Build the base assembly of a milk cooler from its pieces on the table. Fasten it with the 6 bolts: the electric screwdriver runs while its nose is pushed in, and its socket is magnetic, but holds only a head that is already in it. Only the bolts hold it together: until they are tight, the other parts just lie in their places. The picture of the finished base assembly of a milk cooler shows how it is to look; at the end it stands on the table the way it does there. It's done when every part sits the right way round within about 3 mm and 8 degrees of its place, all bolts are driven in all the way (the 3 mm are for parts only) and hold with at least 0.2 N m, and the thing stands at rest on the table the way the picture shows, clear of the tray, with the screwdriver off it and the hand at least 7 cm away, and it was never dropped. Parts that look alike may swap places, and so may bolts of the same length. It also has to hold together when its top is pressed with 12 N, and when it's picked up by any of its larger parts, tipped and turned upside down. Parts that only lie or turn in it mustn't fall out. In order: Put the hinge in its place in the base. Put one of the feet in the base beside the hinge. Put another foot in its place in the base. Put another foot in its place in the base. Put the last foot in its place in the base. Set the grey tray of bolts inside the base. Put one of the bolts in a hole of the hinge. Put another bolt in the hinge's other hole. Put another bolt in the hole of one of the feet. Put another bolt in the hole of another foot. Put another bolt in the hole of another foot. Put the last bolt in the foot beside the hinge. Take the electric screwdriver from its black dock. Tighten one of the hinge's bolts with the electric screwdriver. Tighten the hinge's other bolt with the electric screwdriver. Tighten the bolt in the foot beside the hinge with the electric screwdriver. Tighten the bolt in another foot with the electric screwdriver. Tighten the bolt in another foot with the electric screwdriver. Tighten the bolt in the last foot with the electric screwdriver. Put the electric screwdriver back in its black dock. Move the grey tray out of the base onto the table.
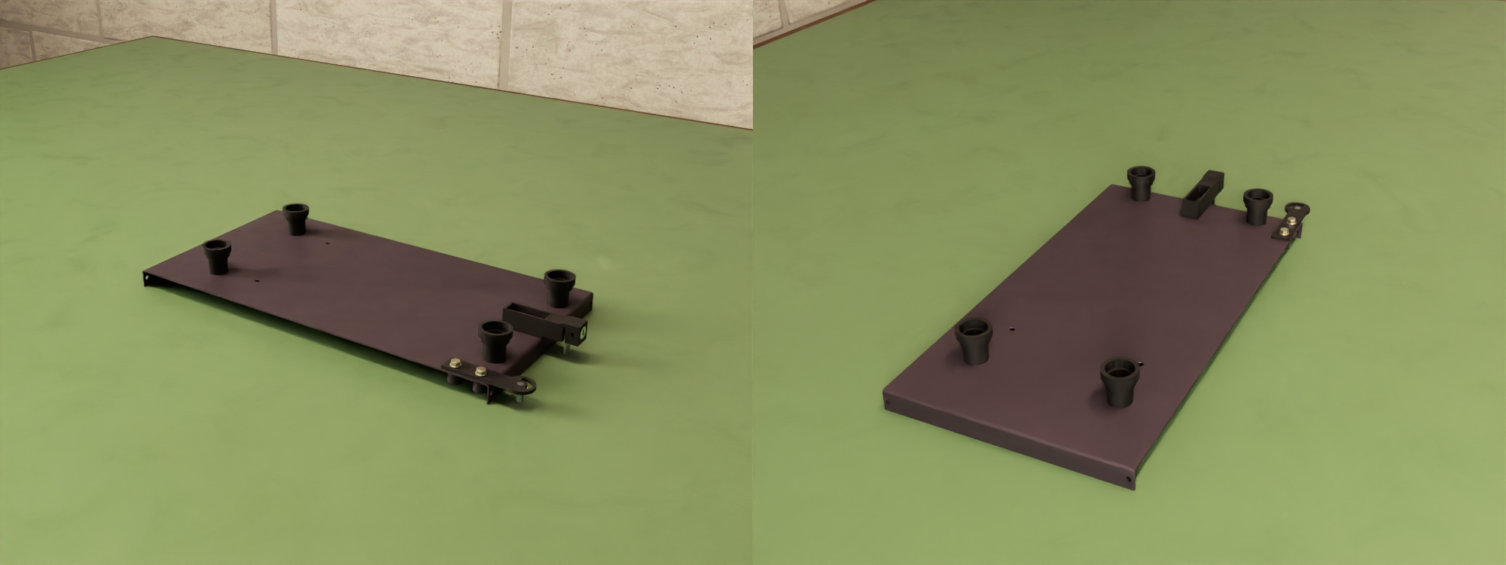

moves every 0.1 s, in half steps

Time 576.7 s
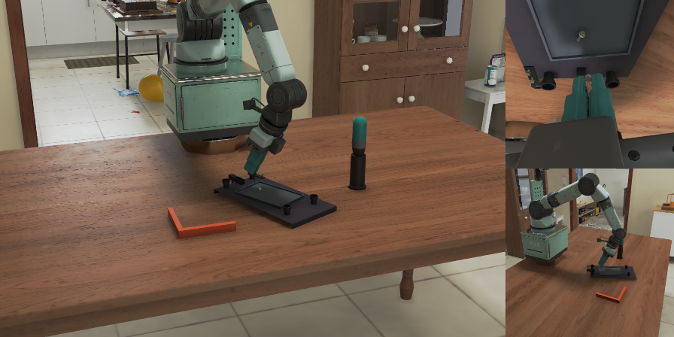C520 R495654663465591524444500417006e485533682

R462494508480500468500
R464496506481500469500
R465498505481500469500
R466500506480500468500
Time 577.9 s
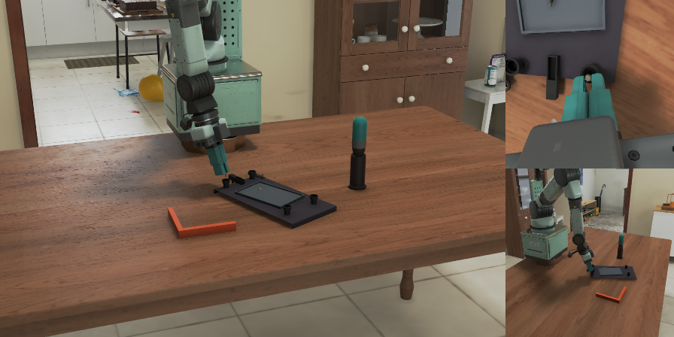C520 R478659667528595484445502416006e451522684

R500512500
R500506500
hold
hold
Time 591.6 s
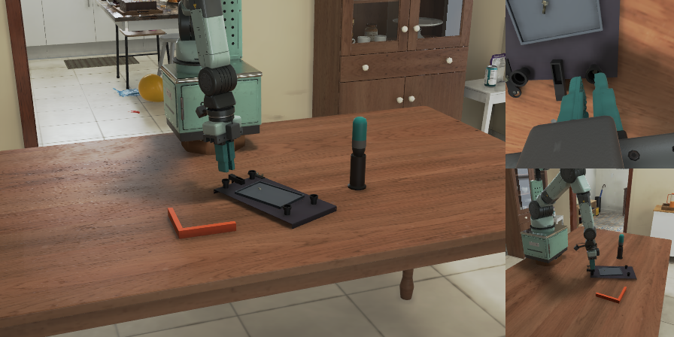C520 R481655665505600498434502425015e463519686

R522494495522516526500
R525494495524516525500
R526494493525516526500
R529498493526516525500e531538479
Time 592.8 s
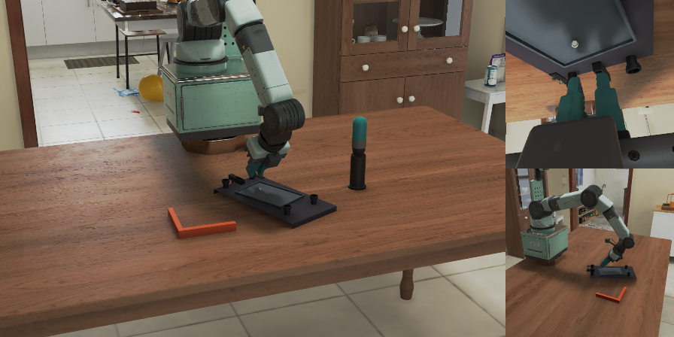C520 R499655661470576558412500453015e485549674

R517512496531516516500
R514516496531516516500
R511520496530514514500
R507522498524512509500
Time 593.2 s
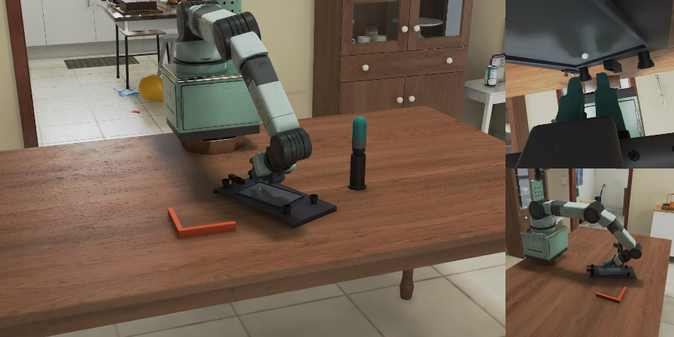C520 R501659660470557576407500464015e488571672

R502524501516508506500
R499516502507504504500
hold
hold
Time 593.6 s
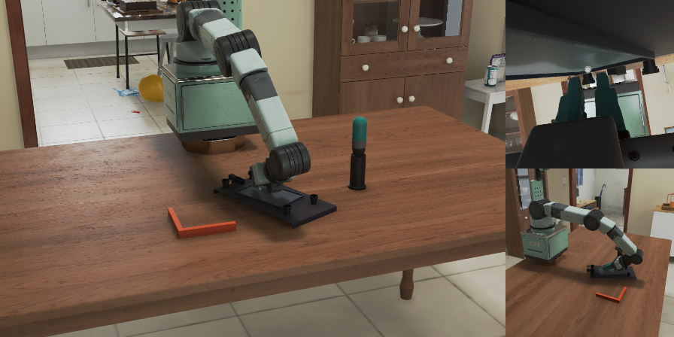C520 R501661660471553580406500466015e489582672

hold
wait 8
R500502500
R498504499
R498506499
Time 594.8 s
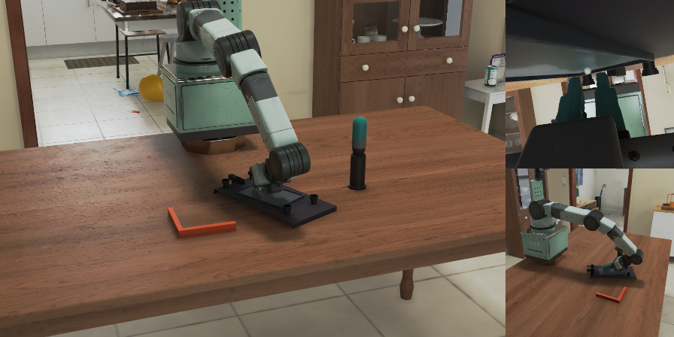C520 R501662660471553580406500466015e488582672

R498506499
R500506500
hold
R500504500
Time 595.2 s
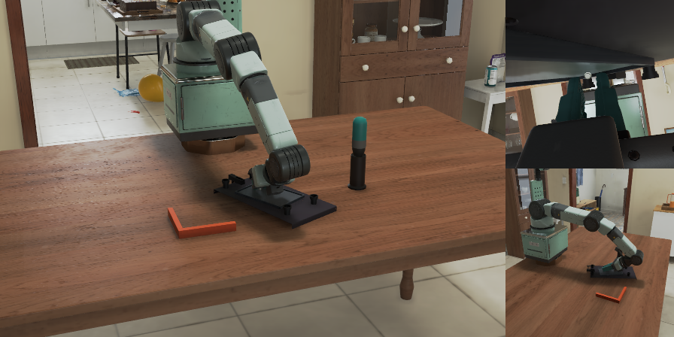C520 R501663660471553580406500466015e489584672

R500504500500500500485
hold
hold
hold
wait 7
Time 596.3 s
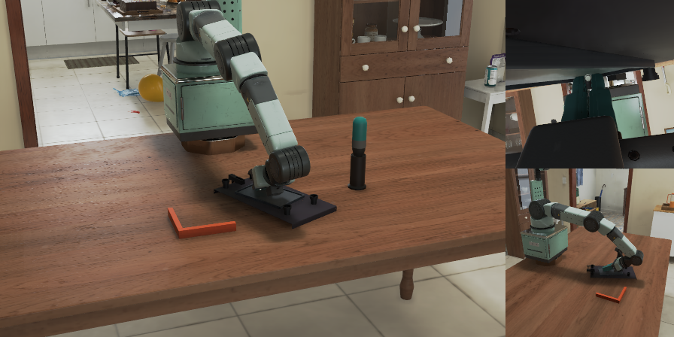C520 R501663660471553580406500466006e489584672

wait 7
R500496500498500499500
R500484500496496499500
R500474503490492497500
R499476507482488493500
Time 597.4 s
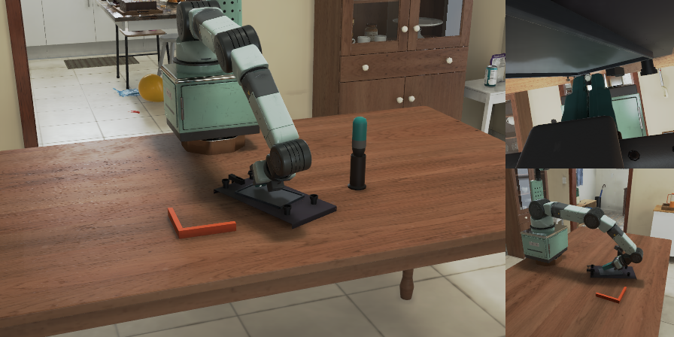C520 R501660660470556577407499464006e489577672

R498482509476484488500
R497484510473482485500
R495484512473480485500
R494484516473480485500
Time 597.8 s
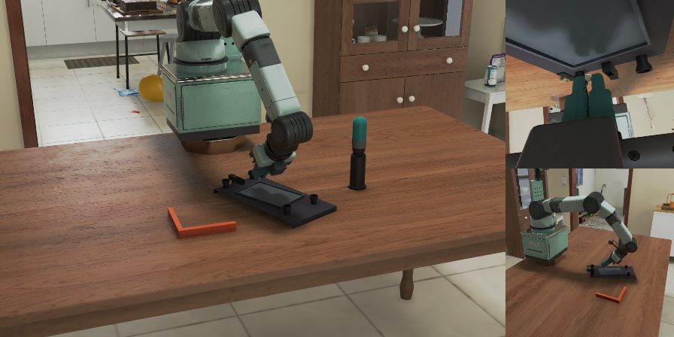C520 R500657663467572561412500452006e489556674

R496488517474482484500
R495490519474482481500
R493492520476480482500
R495494522476480482500
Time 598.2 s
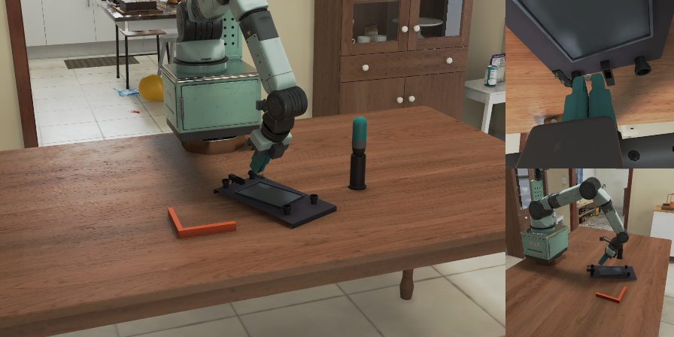C520 R499655667469586541420500440006e487538679

R495496522475480480500
R492496522477480478500
R492496522479480478500
R492496522479482478500
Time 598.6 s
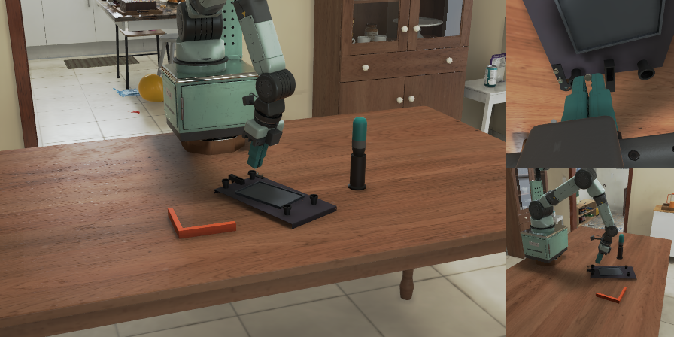C520 R498654672479595521431501428006e484525686

R491498521481482476500
R492500519481480476500
R492500519481480476500
R492502519482480475500
